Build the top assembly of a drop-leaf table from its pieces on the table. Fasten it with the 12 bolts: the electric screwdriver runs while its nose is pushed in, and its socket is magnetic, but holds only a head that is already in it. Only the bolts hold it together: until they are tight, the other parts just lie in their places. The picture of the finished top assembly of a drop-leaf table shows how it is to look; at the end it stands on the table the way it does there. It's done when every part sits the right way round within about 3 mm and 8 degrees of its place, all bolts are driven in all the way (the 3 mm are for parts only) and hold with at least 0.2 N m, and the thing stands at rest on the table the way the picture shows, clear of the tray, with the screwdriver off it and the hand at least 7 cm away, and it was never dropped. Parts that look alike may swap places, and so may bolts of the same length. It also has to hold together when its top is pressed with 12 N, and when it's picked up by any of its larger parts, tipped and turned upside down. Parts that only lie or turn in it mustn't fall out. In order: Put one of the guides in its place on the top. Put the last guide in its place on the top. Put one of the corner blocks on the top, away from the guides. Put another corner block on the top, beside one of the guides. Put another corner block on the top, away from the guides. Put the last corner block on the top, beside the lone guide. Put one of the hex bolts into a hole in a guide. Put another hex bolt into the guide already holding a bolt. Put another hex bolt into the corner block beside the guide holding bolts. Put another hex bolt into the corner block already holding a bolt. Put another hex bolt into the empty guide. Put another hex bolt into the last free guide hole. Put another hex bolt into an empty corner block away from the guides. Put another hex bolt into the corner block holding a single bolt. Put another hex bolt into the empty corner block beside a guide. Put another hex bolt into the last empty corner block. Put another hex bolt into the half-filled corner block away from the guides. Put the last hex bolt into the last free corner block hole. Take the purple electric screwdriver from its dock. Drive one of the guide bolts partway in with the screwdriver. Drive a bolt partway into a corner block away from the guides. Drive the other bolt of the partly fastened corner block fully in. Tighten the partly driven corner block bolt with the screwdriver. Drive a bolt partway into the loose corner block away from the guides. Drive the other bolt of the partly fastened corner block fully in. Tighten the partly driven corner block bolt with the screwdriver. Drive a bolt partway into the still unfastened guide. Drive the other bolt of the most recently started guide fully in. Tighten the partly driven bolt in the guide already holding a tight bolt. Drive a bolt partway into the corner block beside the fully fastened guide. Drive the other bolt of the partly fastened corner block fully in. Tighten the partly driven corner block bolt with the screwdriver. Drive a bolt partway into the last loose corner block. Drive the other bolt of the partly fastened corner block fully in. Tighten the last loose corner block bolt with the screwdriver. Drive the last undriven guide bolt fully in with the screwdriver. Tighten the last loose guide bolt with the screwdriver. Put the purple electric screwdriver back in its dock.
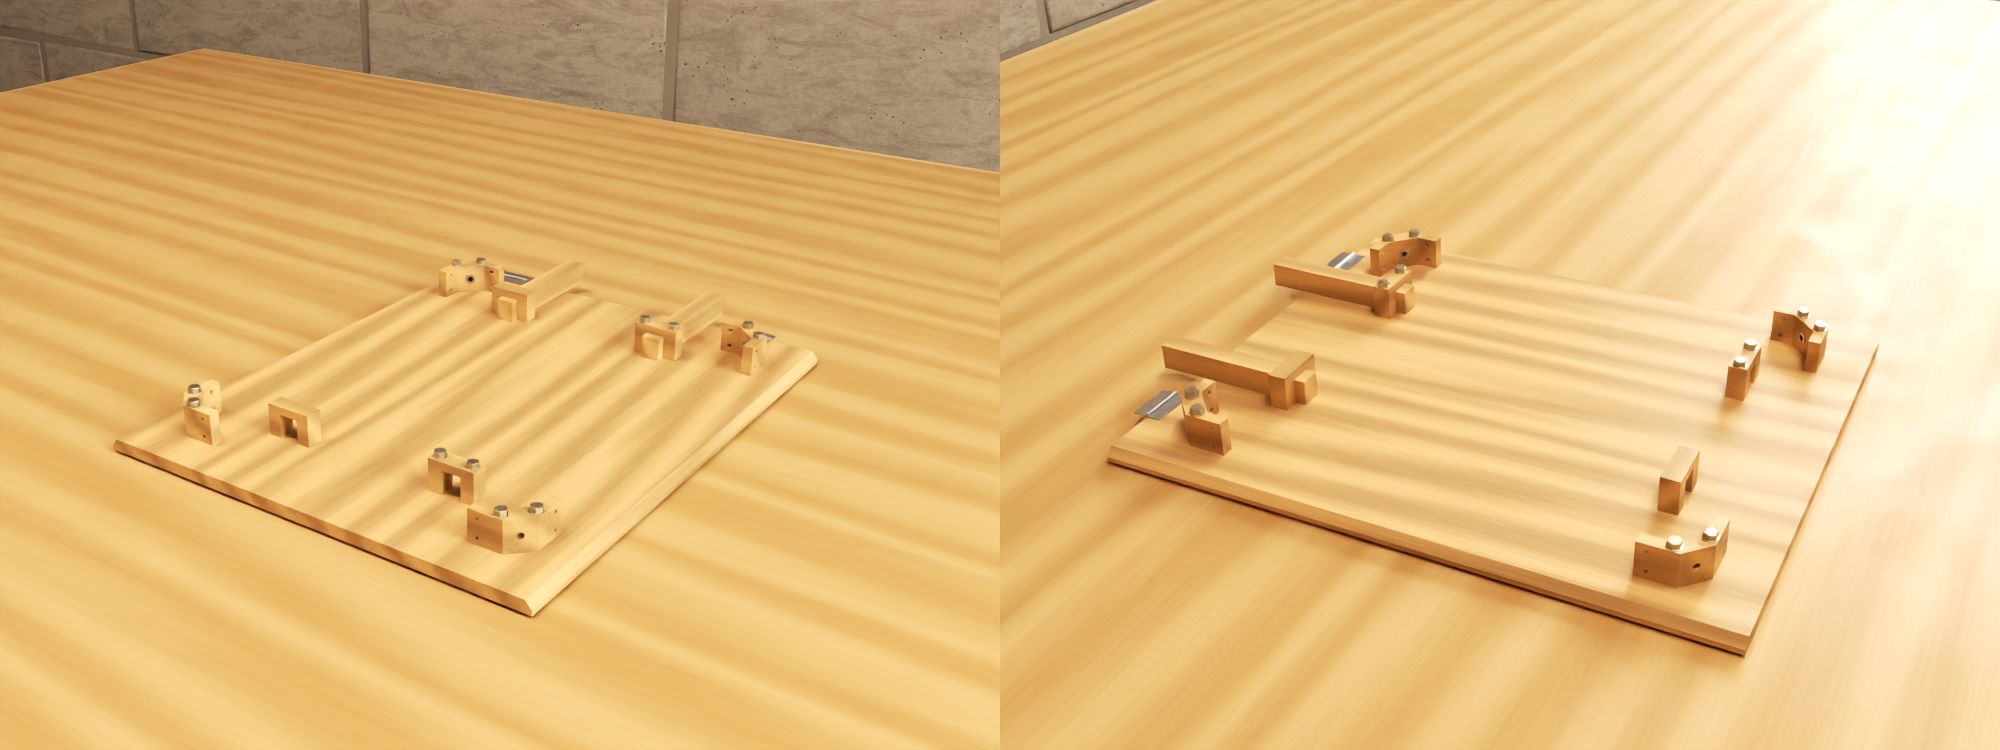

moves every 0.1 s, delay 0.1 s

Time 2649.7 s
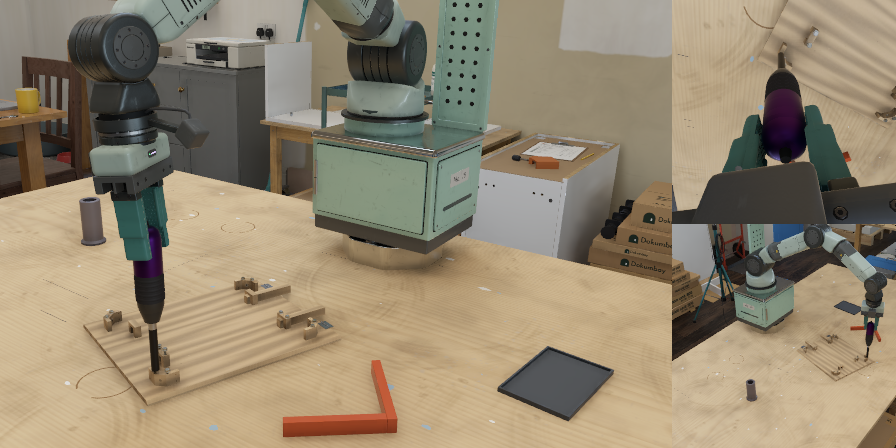C519 R446575438510600498523500597034e486481496

hold
hold
hold
R501505500
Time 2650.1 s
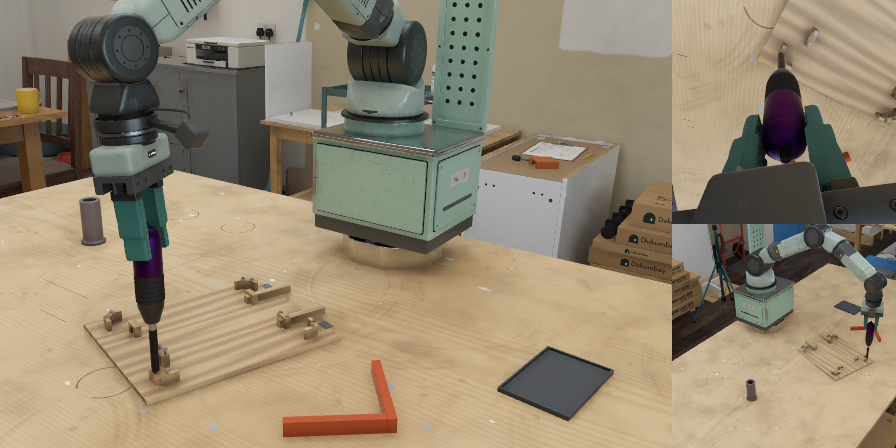C519 R446575438510599498523500597034e486481496

hold
hold
hold
hold
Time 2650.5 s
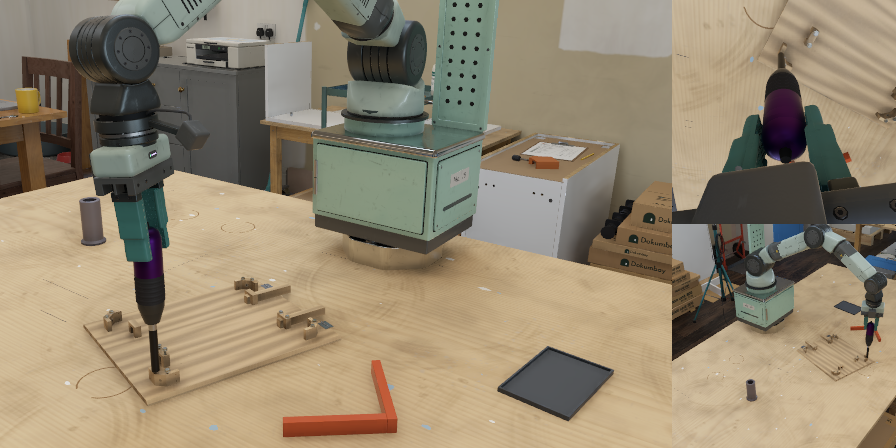C519 R446576438510600498523500597034e486482496

hold
R500505501
hold
hold
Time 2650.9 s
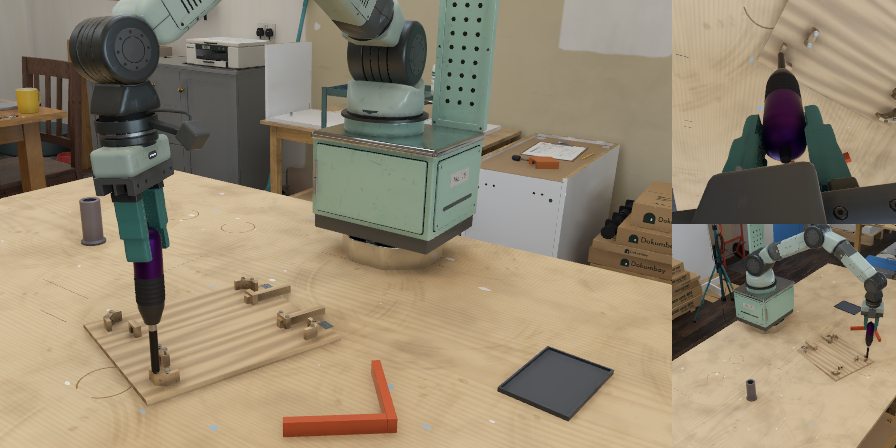C519 R446576438510600498523500597034e486482496

hold
hold
hold
hold
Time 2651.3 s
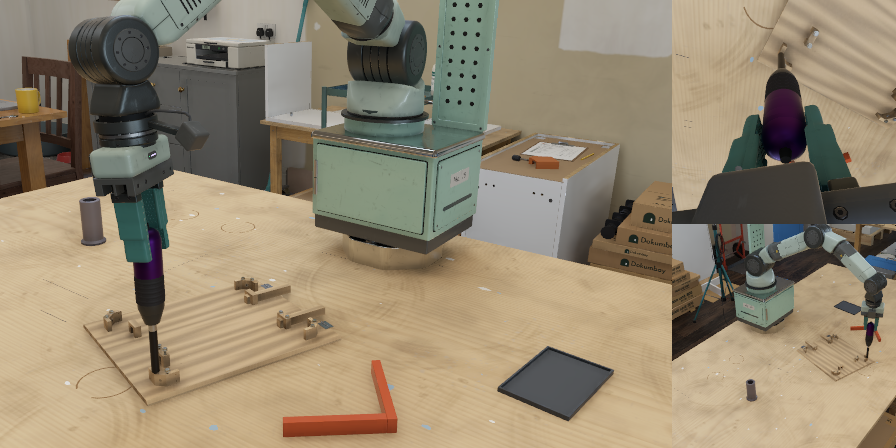C519 R446576438510600498523500597034e486482496

R500505500
hold
hold
hold
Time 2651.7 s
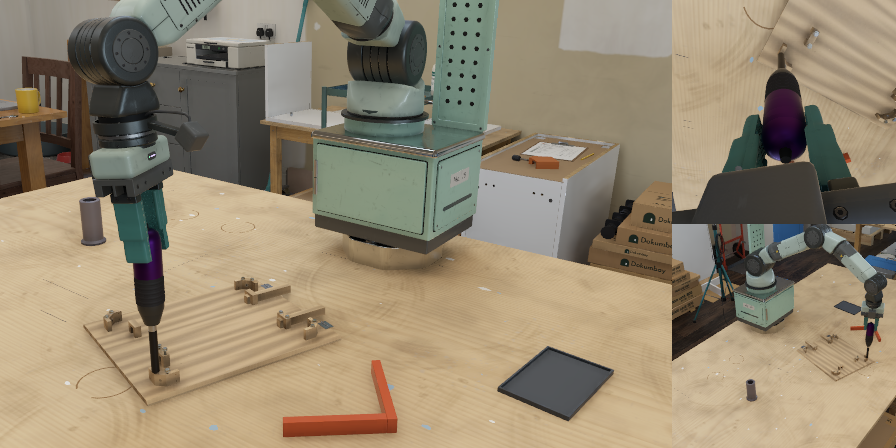C519 R446576438510599498523499597034e486482496

hold
hold
R501505500
hold
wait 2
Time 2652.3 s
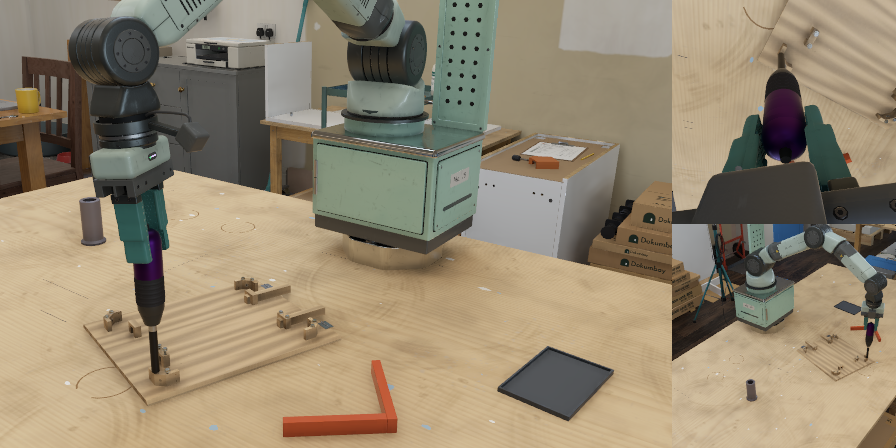C519 R446576438510600498523499597034e486482496

hold
hold
hold
hold
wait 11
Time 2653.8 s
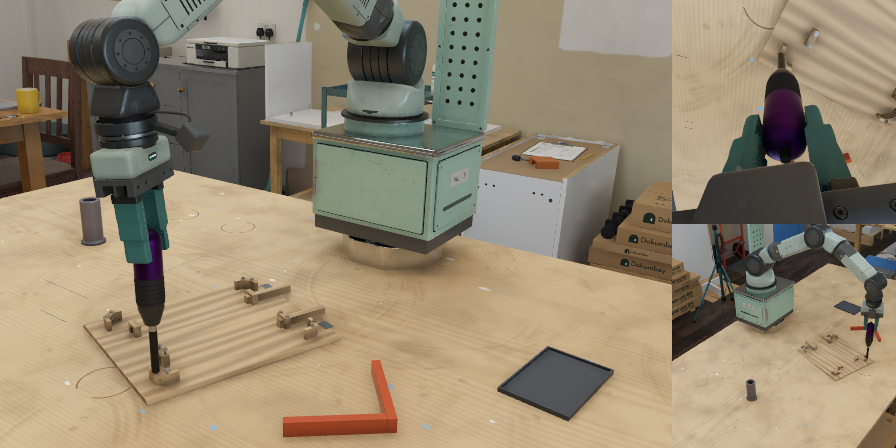C519 R446576438510600498523499597034e486482496

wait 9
R501502503499500500500
R501500505497500501500
R502500509494500501500
R503501512492500502500
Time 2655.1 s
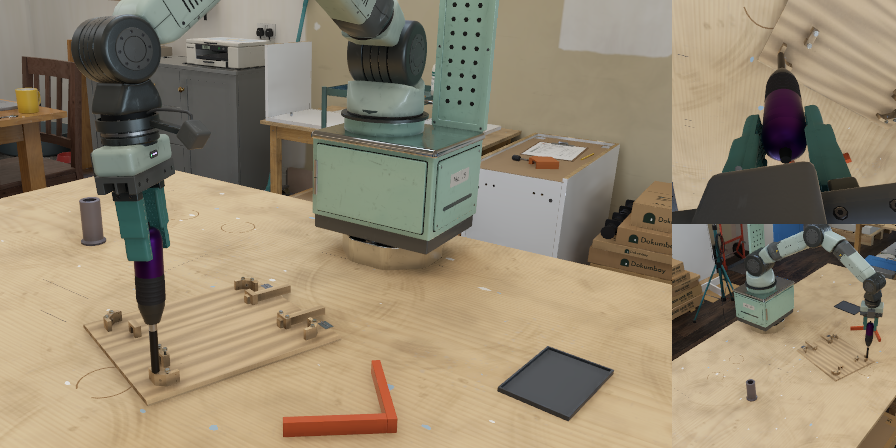C519 R446576438509600496523502597034e486480497

R504502515490500502500
R504503516489500502500
R504504517489500502500
R505504517489500503500
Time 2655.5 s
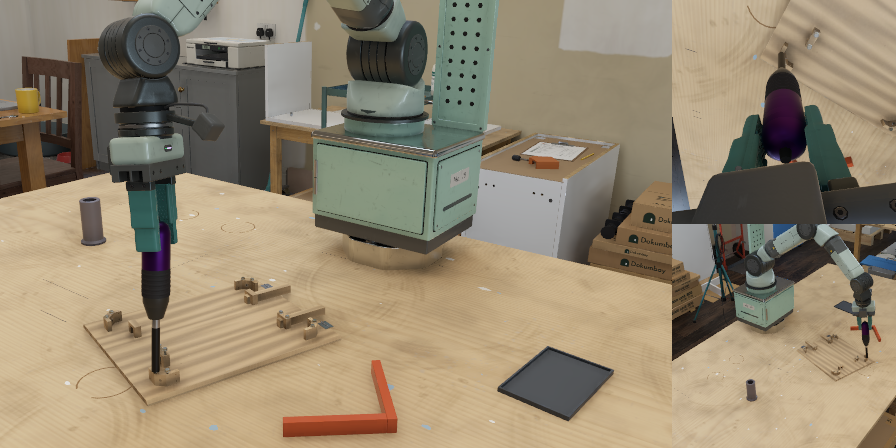C519 R448576444506598482523516596034e486470505

R505504517490500502500
R504505516490500502500
R504506516490500502500
R503506514491500502500
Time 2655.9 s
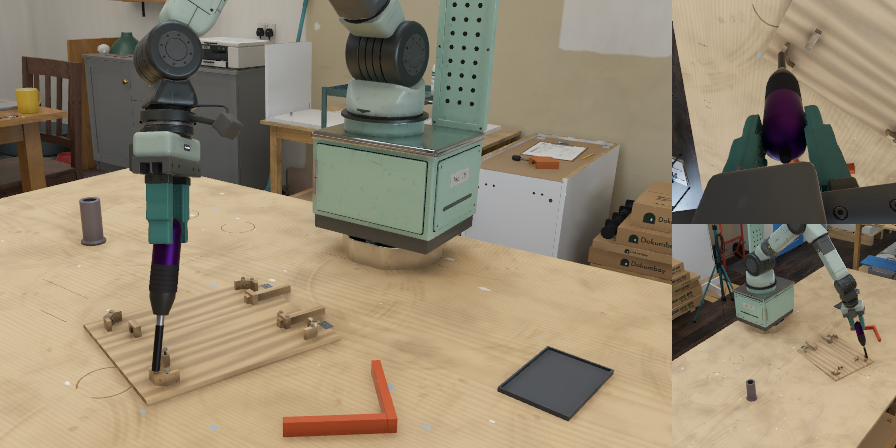C519 R449577451502594466522533592034e482463516

R502505511493500501500
R502503508496500500500
R502500505498500500500
R501497502
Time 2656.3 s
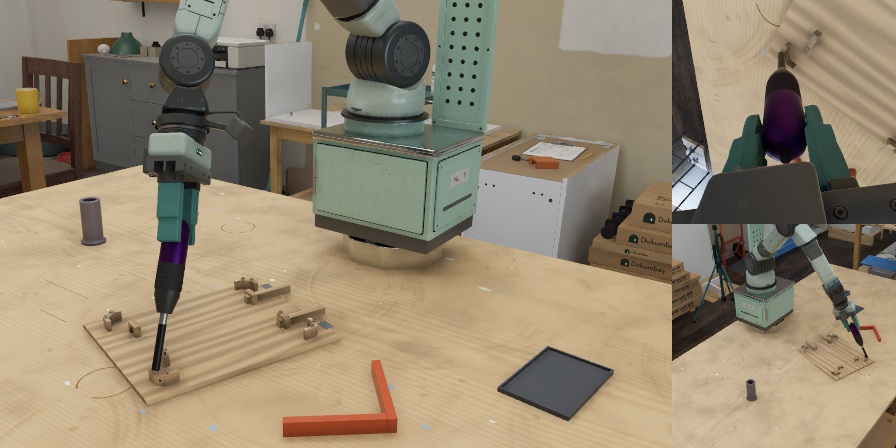C519 R451579455499589455521545587034e473462527

R499491495504499498500
R497484487509500498500
R497482484511500498500
R496485485510500499500
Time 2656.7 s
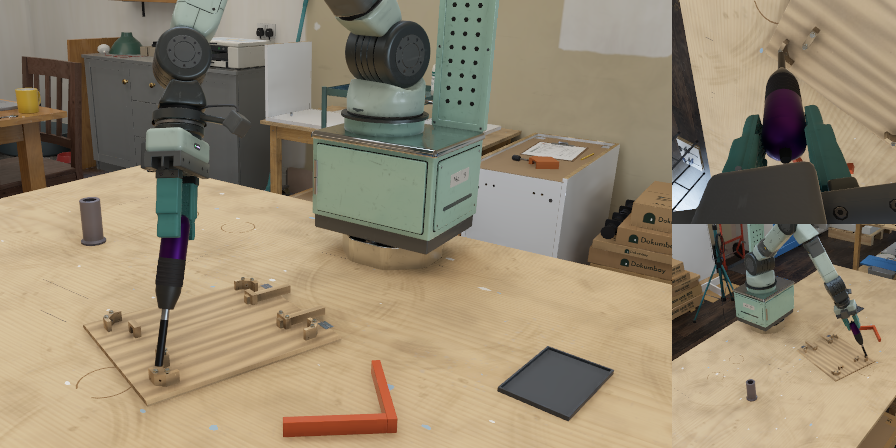C519 R450576454501592460521539590034e479461522

R495489485511500498500
R497489481513500497500
R498490477515500497500
R499493476515500497500
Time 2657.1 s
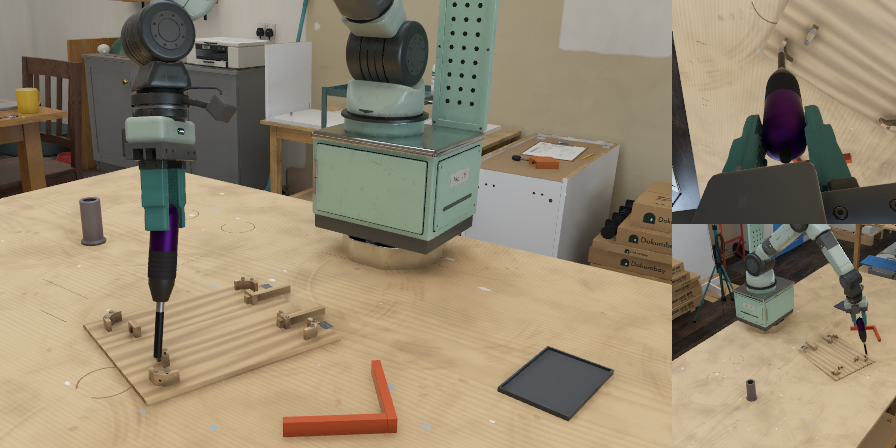C519 R449571447505597476522522595034e488464511

R499496479514500497500
R499499484510500498500
R500500489506500499500
hold
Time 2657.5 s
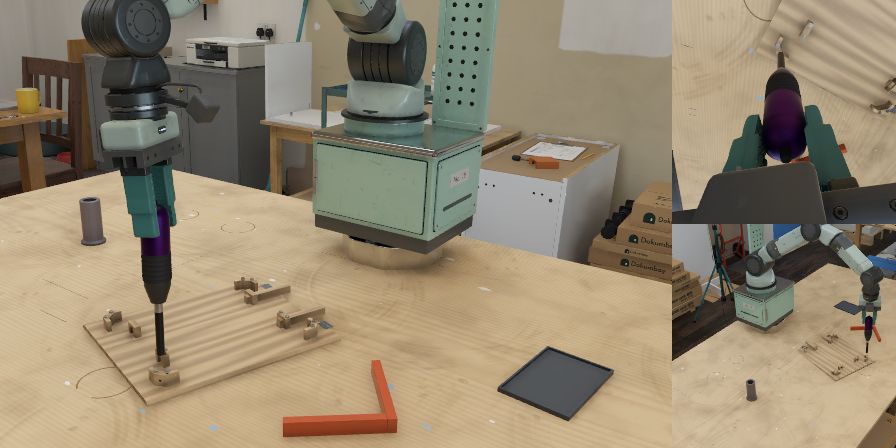C519 R448569439509600496523502597034e489476499

hold
hold
R500499500
hold
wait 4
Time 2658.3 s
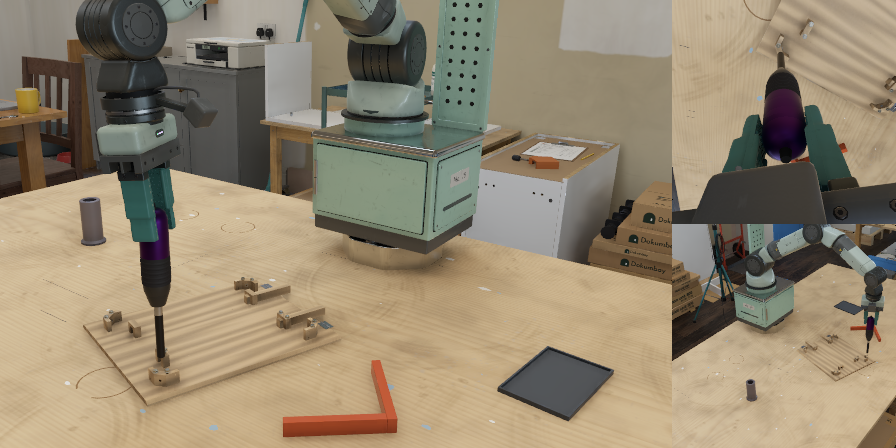C519 R448569438509600498523500597034e489477498

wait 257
R502501499
R505504498
R506507498
R504507499
R501506500
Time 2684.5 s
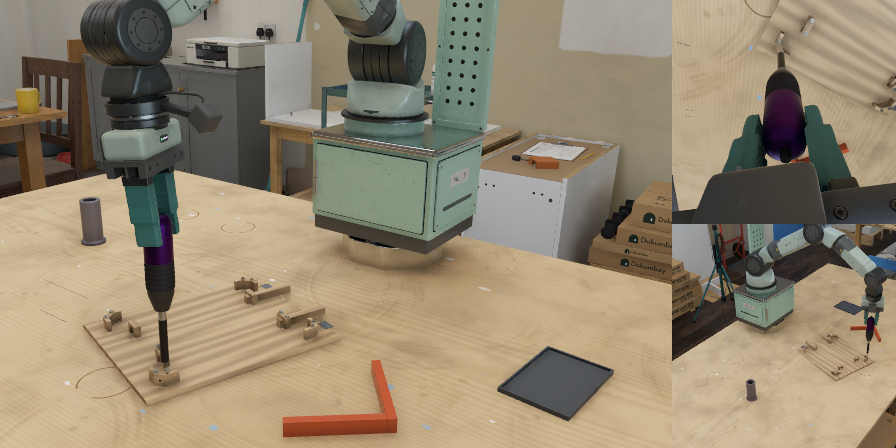C519 R450571437509600498523500597034e490478497

R500503500
hold
hold
hold
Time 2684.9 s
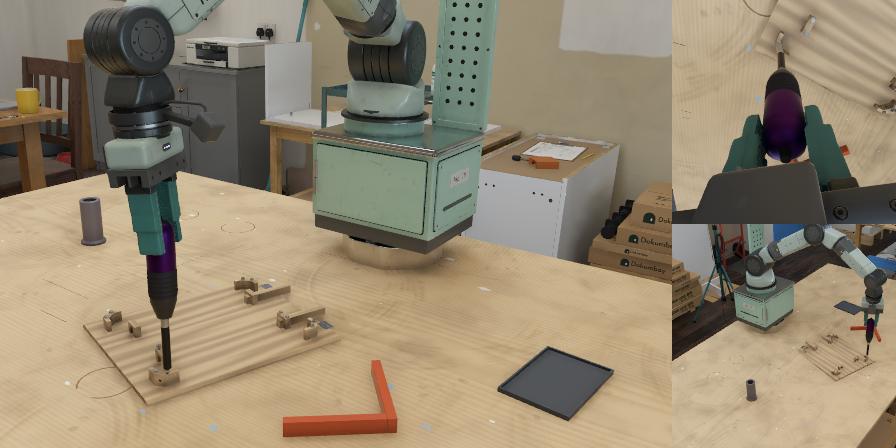C519 R450573437509600498523500597034e489479497

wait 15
R499499500
hold
hold
hold
hold
hold
hold
hold
hold
hold
hold
R500500500
R500502500
R500504500
R500505500
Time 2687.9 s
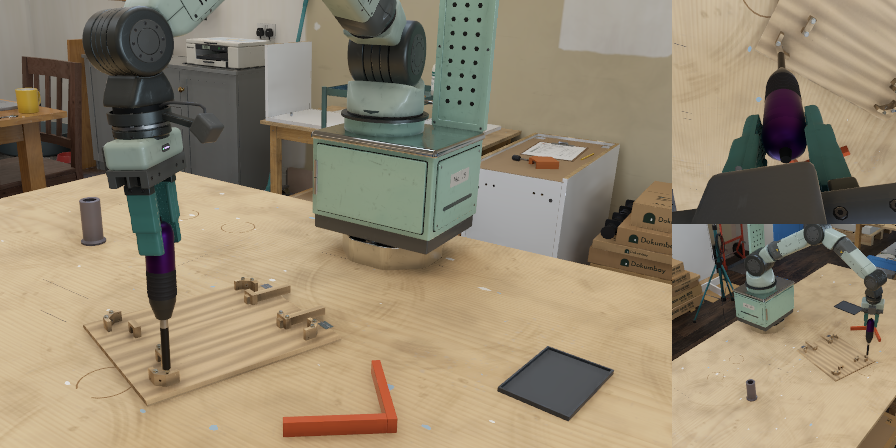C519 R450574437509600498523500597034e489479496

R500507501
hold
R500504501
hold
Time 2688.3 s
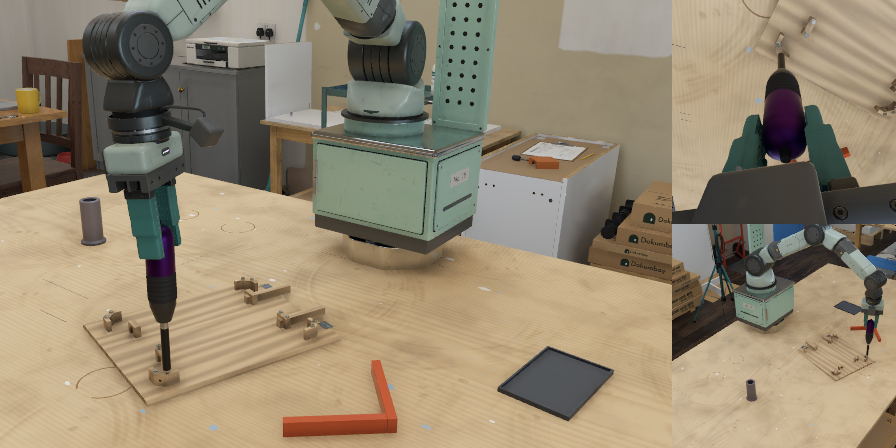C519 R450575437509600498523500597034e489480496

hold
R500505501
hold
hold
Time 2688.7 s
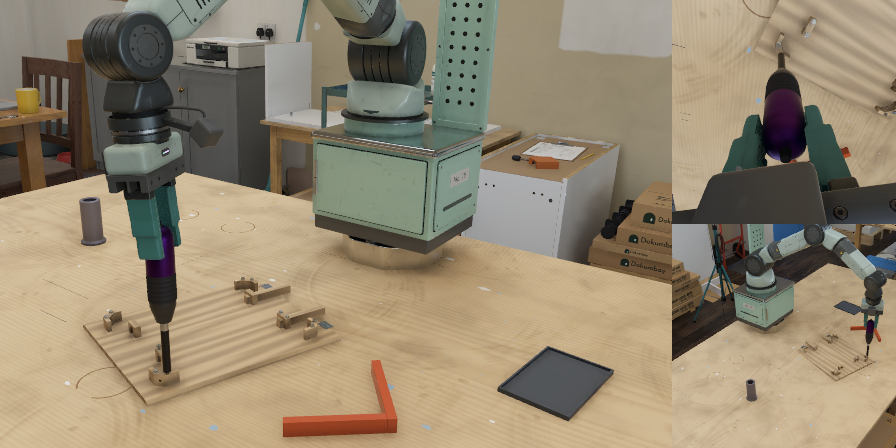C519 R450575437509600498523500597034e489479496

hold
R500504500
R500505500
hold
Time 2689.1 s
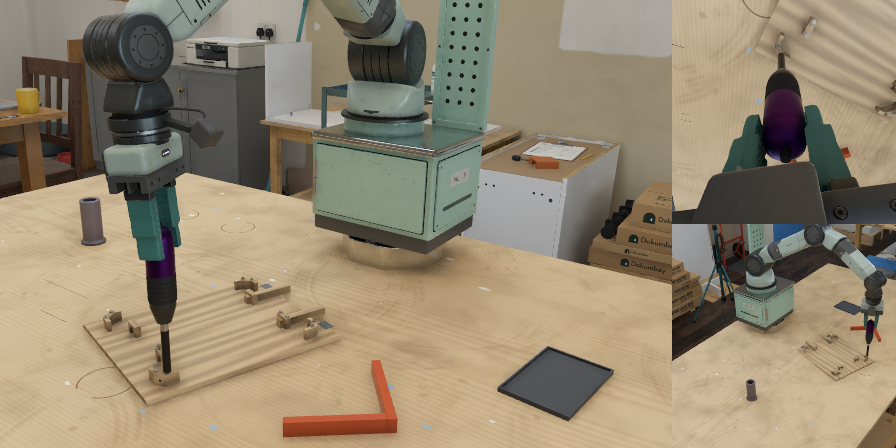C519 R450575437509600498523500597034e489480496

hold
hold
hold
hold
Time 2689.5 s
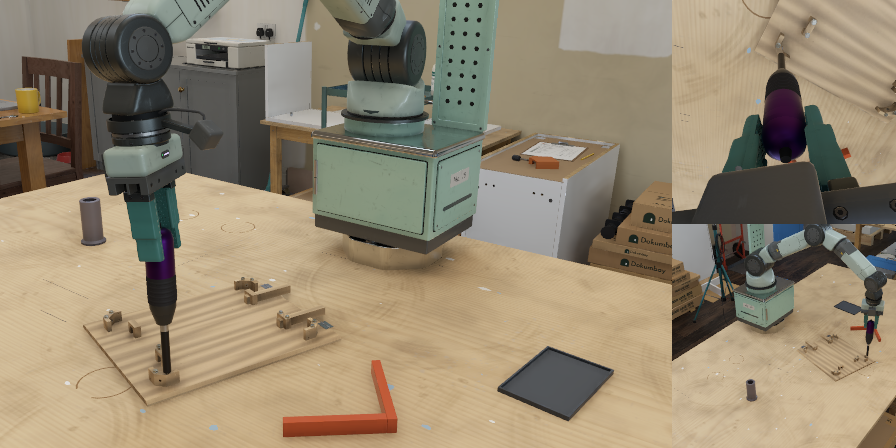C519 R450575437509600498523500597034e489480496

hold
hold
hold
hold
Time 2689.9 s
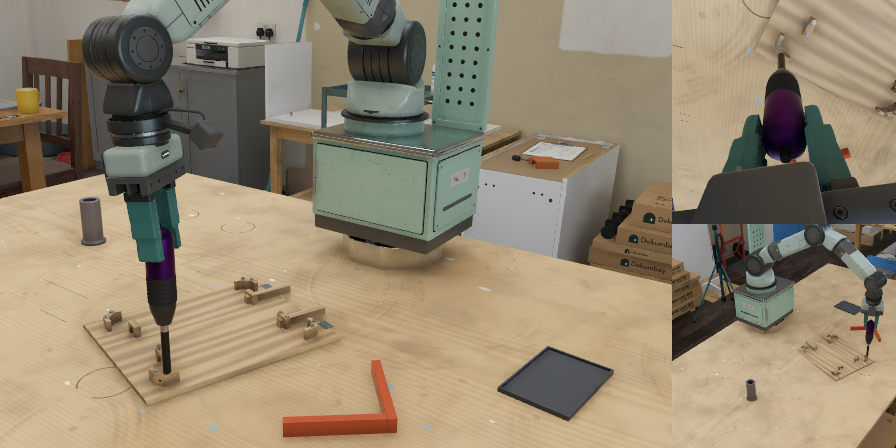C519 R450575437509600498523500597034e489480496

hold
hold
R501504501
hold
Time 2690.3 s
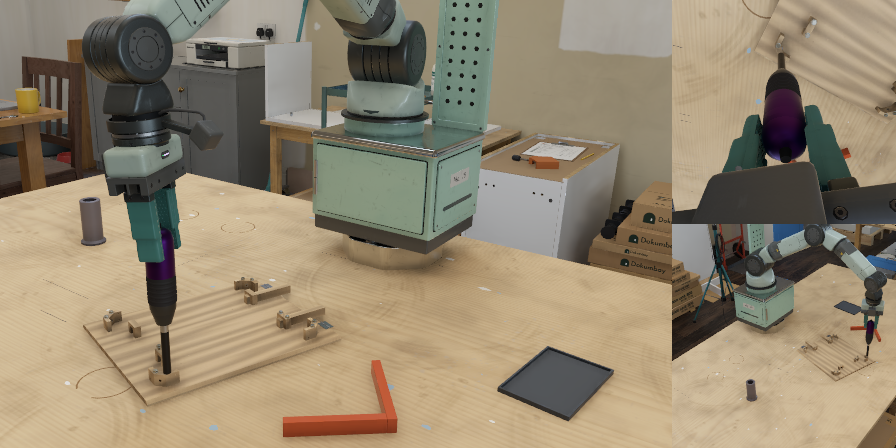C519 R450575437509600498523500597034e489480496

hold
R500504500
hold
hold
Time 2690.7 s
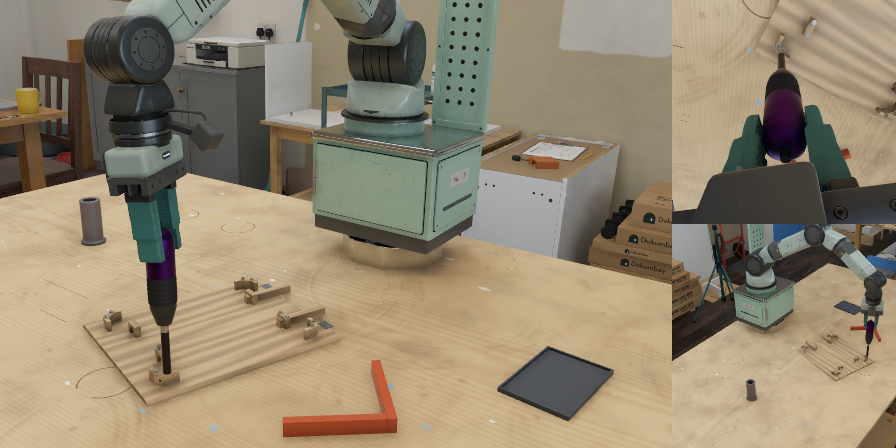C519 R450576437509600498522500598034e489480496

hold
R501505500
hold
hold
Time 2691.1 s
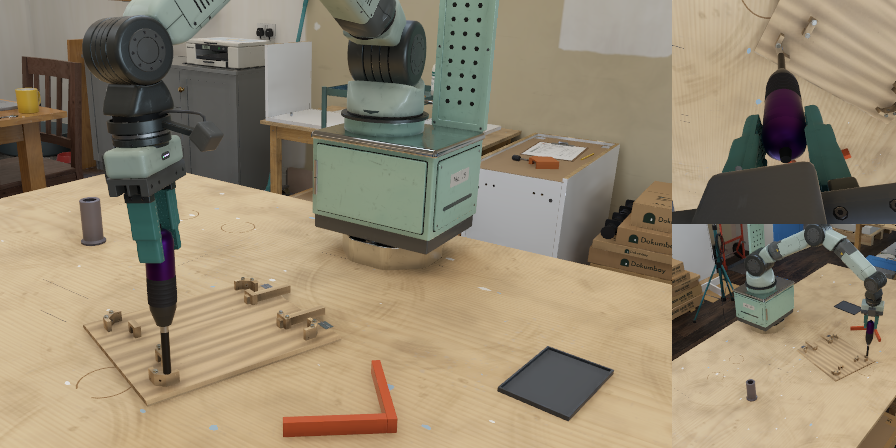C519 R450576437509600498523500597034e489480496

R500504501
hold
hold
hold
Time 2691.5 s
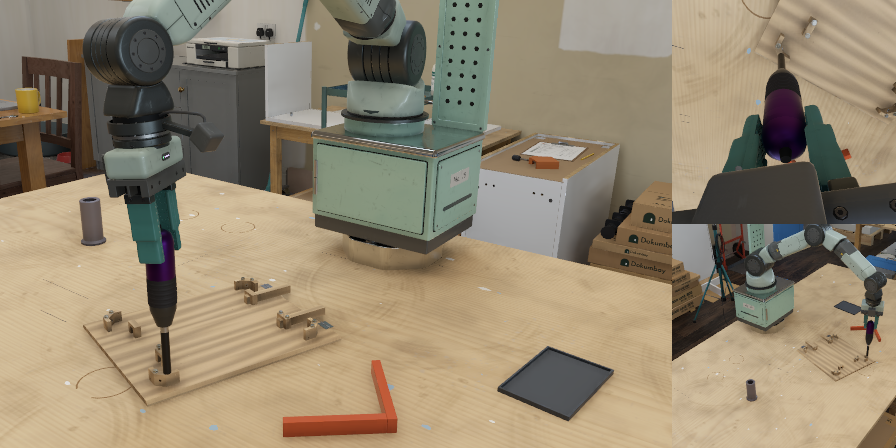C519 R450576437509600498523500597034e489480496

hold
hold
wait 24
R501502503499500500500
R502500506496500501500
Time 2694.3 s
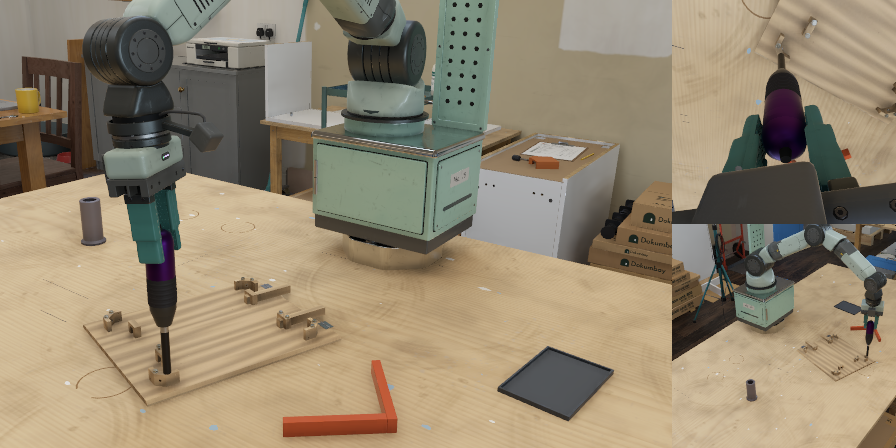C519 R450576437509600498523500597034e489480496

R503500510494500502500
R503501513492500502500
R503503515491500502500
R504503516489500502500
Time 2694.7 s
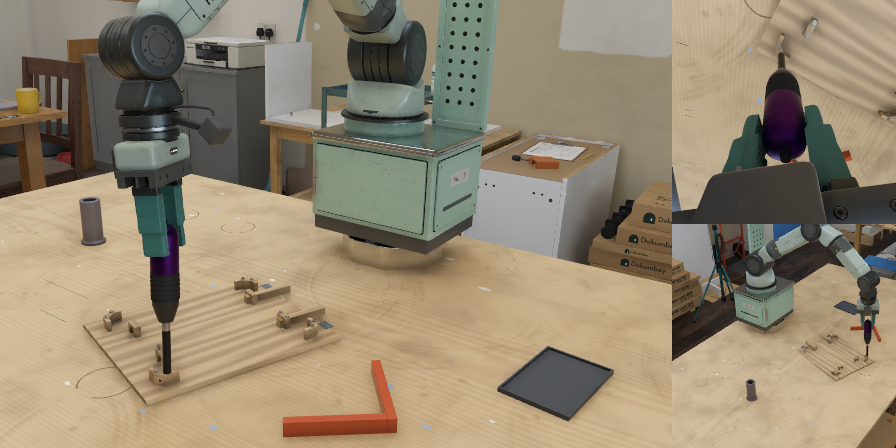C519 R451575441507599489523509597034e489473501

R504504516489500502500
R504504516489501502500
R505505517489501502500
R505506517490500502500
